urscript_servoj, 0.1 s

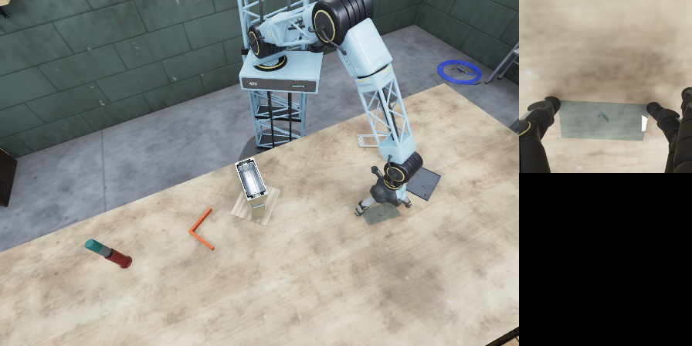R joints -38 56 10 89 -13 36 -63, 581 523 23, -1 1 -100, -46 89 1, 130, tips 0 -80 176, 30 112 167, 0 73 178, -30 109 168. Torso joints 526. Base. Camera 1110 251 970, -53 -20 -82, -21 97 -10
servoj([-0.6601, 0.9816, 0.1791, 1.5533, -0.2295, 0.6263, -1.1004])
rq_move(38)
set_thumb([0.000, -0.080, 0.176])
set_index([0.030, 0.112, 0.167])
set_middle([0.000, 0.073, 0.178])
set_ring([-0.030, 0.109, 0.168])
set_torso([0.526])
set_base([0.000, 0.000, 0.0000])

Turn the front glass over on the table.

servoj([-0.6600, 0.9806, 0.1790, 1.5547, -0.2295, 0.6258, -1.1001])
rq_move(63)
set_thumb([0.000, -0.075, 0.177])
set_index([0.030, 0.107, 0.171])
set_middle([0.000, 0.064, 0.179])
set_ring([-0.030, 0.102, 0.173])
set_base([0.000, 0.000, -0.0001])
